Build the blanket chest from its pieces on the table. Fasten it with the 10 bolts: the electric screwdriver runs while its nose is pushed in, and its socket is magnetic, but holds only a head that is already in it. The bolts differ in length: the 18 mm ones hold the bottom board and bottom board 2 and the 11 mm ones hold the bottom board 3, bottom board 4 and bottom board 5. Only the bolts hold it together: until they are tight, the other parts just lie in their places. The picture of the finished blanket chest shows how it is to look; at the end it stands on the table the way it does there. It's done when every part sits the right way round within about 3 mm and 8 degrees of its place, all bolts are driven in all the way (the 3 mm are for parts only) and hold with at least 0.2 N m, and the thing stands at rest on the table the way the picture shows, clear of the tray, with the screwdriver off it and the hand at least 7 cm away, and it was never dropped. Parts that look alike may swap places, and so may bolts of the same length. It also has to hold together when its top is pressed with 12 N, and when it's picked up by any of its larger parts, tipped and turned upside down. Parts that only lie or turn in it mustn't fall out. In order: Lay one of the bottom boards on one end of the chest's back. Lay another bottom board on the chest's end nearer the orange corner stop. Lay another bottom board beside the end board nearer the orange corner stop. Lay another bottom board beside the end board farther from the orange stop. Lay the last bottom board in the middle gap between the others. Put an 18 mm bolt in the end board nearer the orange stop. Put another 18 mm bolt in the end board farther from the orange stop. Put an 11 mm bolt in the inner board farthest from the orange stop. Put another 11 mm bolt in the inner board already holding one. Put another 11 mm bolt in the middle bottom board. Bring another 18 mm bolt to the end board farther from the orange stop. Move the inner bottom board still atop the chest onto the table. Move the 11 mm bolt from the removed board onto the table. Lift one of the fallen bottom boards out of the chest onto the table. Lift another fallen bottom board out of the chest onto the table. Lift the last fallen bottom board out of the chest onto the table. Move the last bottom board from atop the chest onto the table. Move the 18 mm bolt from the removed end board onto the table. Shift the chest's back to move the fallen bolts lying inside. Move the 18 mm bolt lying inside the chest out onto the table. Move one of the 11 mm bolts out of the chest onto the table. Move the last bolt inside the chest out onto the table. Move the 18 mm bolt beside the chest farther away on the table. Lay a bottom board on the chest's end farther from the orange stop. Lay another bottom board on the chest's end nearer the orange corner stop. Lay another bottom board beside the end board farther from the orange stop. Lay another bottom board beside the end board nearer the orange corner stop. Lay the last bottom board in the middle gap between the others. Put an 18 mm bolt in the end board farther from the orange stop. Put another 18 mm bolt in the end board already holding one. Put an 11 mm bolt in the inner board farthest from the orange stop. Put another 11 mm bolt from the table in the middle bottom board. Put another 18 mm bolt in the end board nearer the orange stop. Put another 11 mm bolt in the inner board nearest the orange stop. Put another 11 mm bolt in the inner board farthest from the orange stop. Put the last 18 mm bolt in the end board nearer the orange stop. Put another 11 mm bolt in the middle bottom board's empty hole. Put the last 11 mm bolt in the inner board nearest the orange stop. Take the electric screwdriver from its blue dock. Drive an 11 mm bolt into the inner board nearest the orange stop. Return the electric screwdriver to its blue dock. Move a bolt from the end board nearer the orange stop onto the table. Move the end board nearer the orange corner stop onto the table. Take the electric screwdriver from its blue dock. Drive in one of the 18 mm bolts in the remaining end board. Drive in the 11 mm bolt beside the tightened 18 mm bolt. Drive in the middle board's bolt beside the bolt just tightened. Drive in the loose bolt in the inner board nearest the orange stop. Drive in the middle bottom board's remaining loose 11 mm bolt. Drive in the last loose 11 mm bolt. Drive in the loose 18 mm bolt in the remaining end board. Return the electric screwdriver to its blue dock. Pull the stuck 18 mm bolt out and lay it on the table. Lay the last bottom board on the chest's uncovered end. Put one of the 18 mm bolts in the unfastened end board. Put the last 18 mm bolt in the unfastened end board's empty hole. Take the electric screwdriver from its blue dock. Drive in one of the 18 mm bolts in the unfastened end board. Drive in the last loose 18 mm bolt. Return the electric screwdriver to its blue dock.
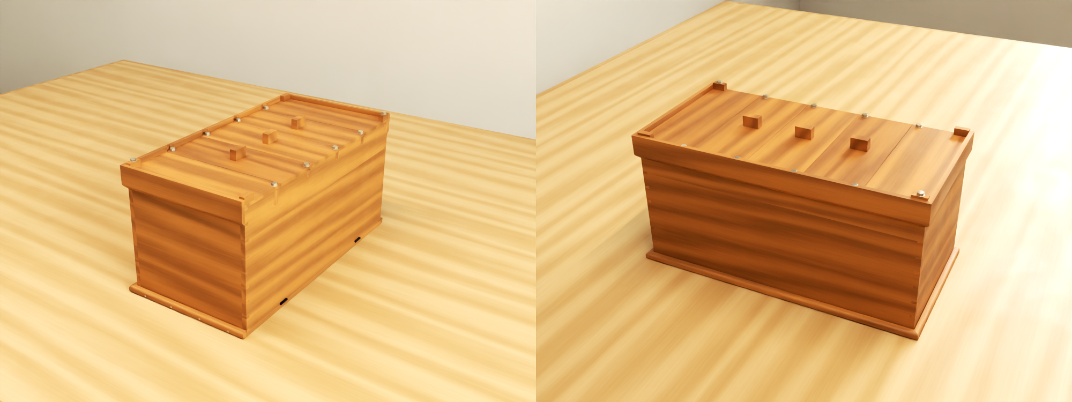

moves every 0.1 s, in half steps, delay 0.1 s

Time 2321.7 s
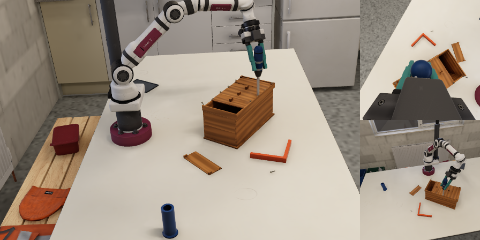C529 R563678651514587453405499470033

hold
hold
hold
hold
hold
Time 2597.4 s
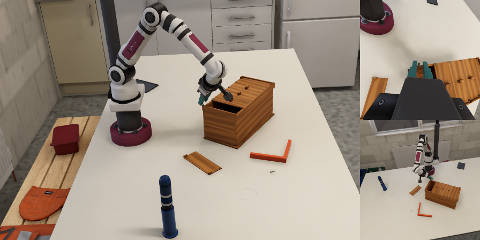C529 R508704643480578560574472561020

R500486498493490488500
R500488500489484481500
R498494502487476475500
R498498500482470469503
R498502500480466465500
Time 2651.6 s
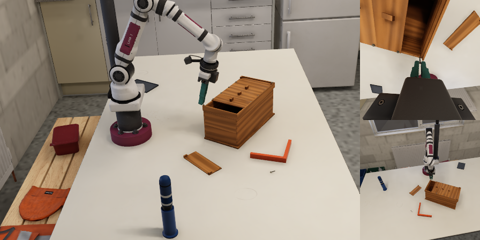C529 R505705643479597510460500408006

hold
R494514500
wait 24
R494514500
hold
hold
R494516500
hold
hold
hold
hold
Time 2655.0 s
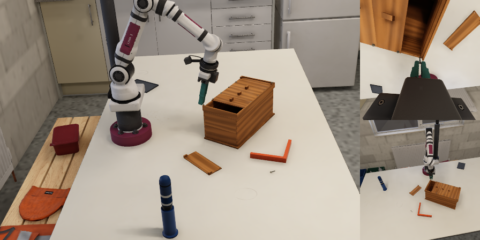C529 R505705643479597510460500408006

hold
hold
hold
hold
hold
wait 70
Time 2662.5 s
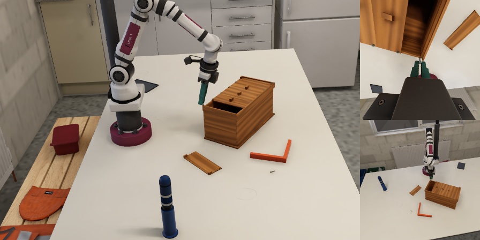C529 R505706643478597510460500408006

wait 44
R496514500
hold
hold
hold
hold
hold
hold
hold
hold
hold
hold
hold
hold
hold
hold
hold
hold
hold
hold
hold
hold
hold
hold
hold
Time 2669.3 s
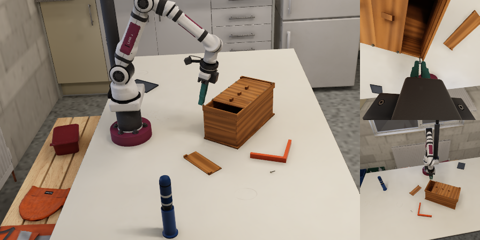C529 R505706643478597510460500408006

hold
hold
hold
hold
hold
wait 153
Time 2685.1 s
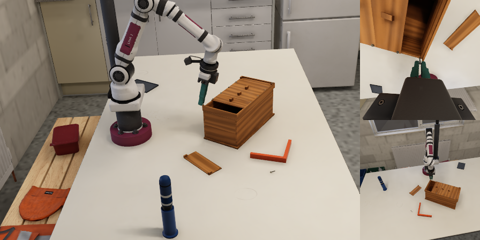C529 R505706643478597510460500408006

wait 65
R498508500
R498506500
R498504500
R498500500
R500500500
R500498500
R502498498
R504496498
R506496498
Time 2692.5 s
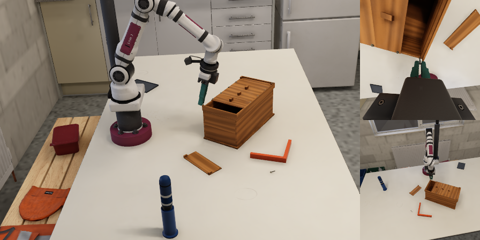C529 R505706643477597510460500408006

R506496500500500498508
R504498500
R502498500500502498514
R502498500500500500510
R502500500500500500500
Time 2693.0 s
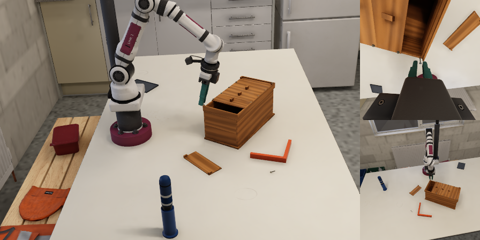C529 R506706643478597510460500408019

hold
hold
hold
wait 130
R498496500
R498492500
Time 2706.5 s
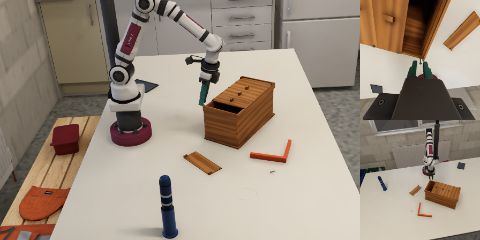C529 R506705642478597510460500408016

R500488500500504498500
R502484502500508498500
R500484502502518494500
R500488502503528490500
R500494500505540486500
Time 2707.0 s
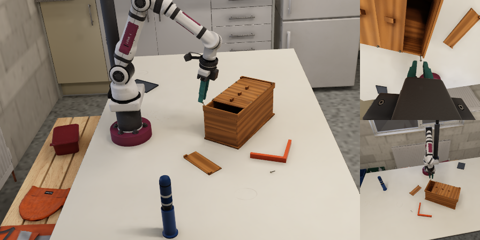C529 R506702643482598512452502412016

R500498500505546484500
R500500502507550484500
R500502502511552485500
R498502502513552487500
R498500502515552487500
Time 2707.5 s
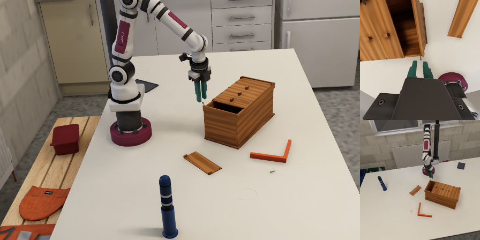C529 R506702643504597523420517442016

R500500502517550487500
R500500502519550489500
R500498502522550491500
R500498502524548491500
R498500500524544491500
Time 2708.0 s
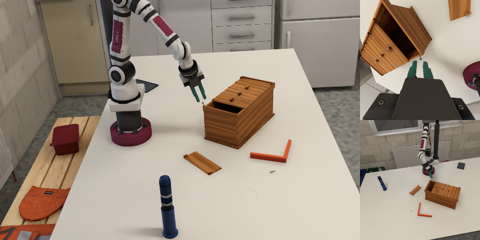C529 R506702644526591532406532487016

R498500500522538493500
R500500500516526495500
R500500500510516497500
R500500500506508500500
hold
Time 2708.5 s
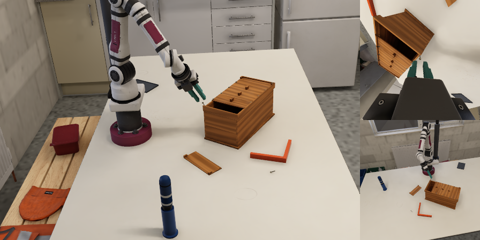C529 R506702644540584537408536516016

hold
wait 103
R500500500500500500497
hold
R502504500
R502508500500502500500
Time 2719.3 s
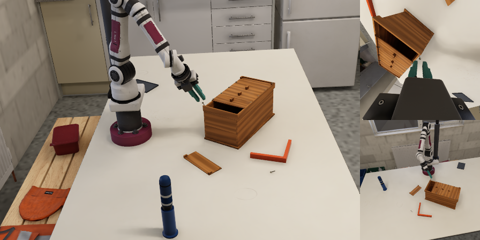C529 R506702644540584537408536517013

R504510500
R504510500
R504512500
R504514500500502500500
R504512500
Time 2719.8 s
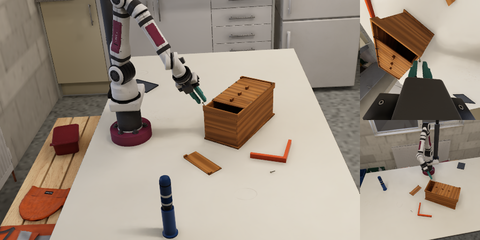C529 R507704644540584537408536518013

R506510500
R506510500
R504508500
R502504500
hold
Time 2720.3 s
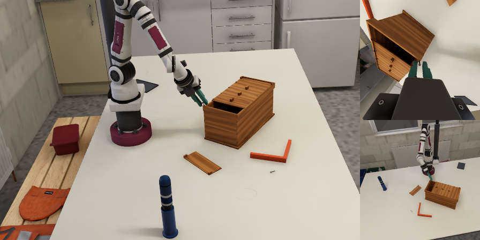C529 R508707644540584537408536518013

hold
R500500498500500500487
hold
hold
hold
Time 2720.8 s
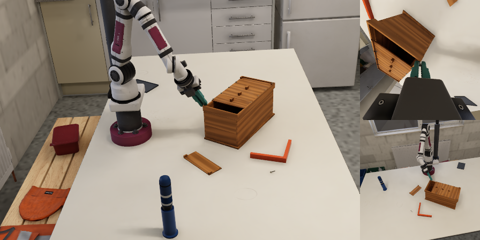C529 R508707644540584537408536518006

hold
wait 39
R500502502500500502500
R500502500500500506500
R498502500500500508500
R498502500500500508500
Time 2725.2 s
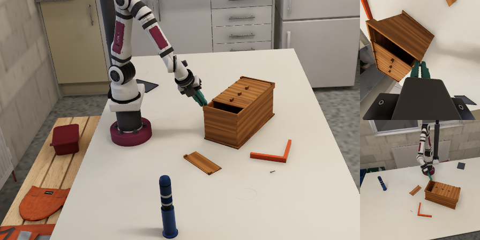C529 R508707644538585537408534519006

R498502500502500508500
R498502500502500508500
R498502500501500510500
R498502500501500510500
R498502500503500510500
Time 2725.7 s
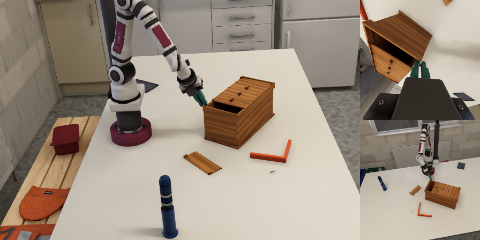C529 R508707644533587537406528519006

R498502500502500508500
R500502500503500510500
R500502500503500510500
R500500500502500508500
R500500500504500508500
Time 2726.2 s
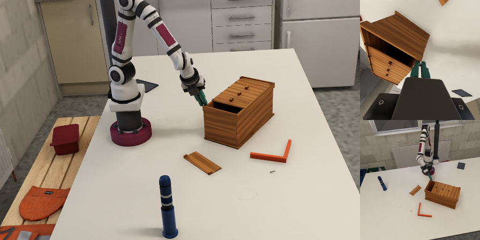C529 R508707644527588538404521519006

R500500500505500510500
R500502500503500510500
R500502500503498510500
hold
R500500500502500506500
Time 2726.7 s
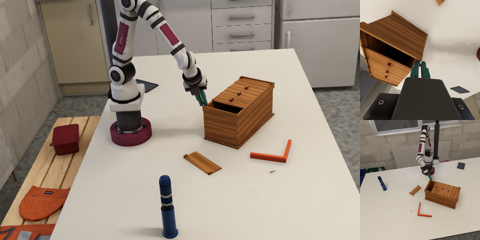C529 R508707644521589540403515519006

hold
hold
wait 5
R500500502502500502500
hold
hold
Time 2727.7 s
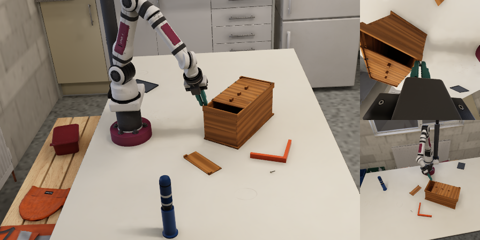C529 R508707644520590540403513519006

hold
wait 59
R500500500502500502500
R500500500502500504500
R500500500502500506500
R500500502502500508500
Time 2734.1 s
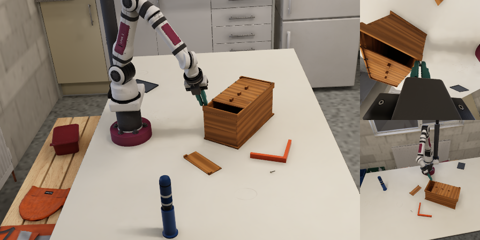C529 R508707644519590540403512519006

R500500502502500508500
R500500502504500508500
R500500500504500508500
R500500500505500510500
R500500502503500510500
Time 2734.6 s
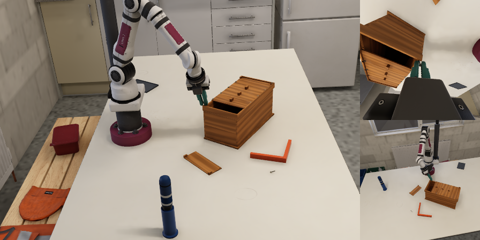C529 R509707644514590541402506520006

R500502502502500508500
R500502502505500510500
R500502500505500510500
R502500498502500508500
R502500500500500506500
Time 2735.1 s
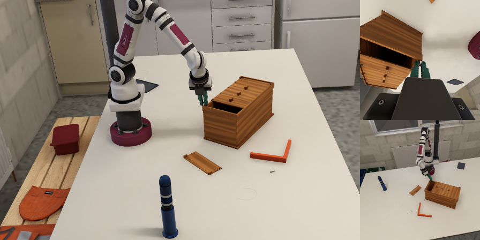C529 R508707644507590543402498519006

R502502500500500508500
R500502500
R502502500502502506500
hold
hold
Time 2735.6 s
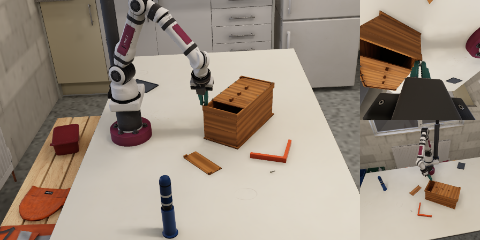C529 R509706644503590544402494519006

R500502500500500502500
hold
hold
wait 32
R502502502
R502500502
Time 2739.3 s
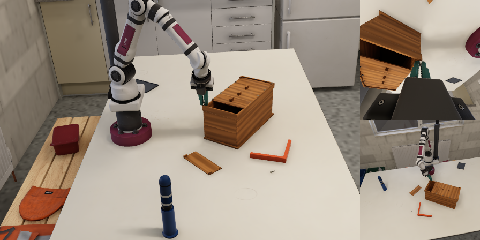C529 R509706644503590544402494519006

hold
R502500502
R502498502
hold
R500500500
hold
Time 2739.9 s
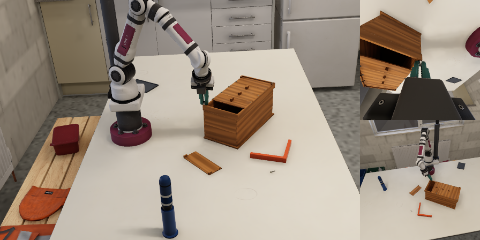C529 R509706644503590544402494519006

hold
hold
hold
hold
hold
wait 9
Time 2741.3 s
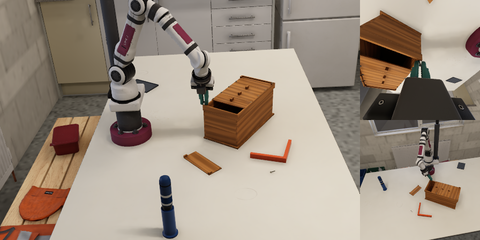C529 R509706644503590544402494519006

hold
hold
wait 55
R498498500
R498496500
R498494502
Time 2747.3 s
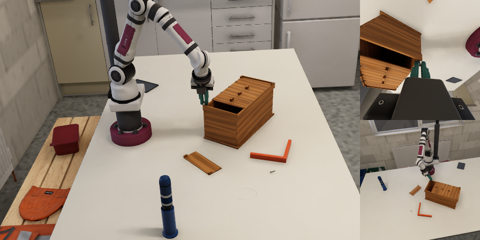C529 R509706644504590544402494519006

R498494500
hold
R500496498
hold
hold
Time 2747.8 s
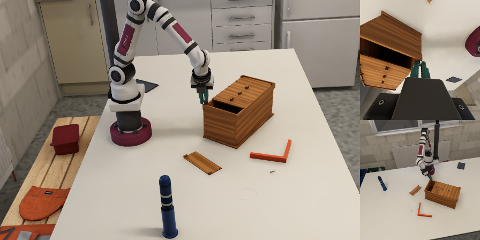C529 R509705644503590544402494520006

hold
hold
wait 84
R498502500
R500504500
R500504500
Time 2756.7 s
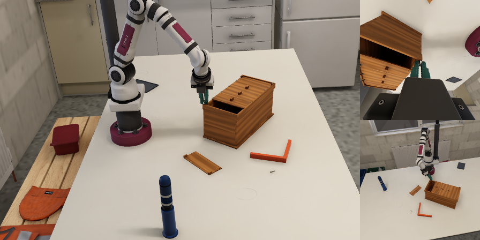C529 R509705644503590544402494519006

R500506498
hold
R502506498
R502506498
hold
R502506498
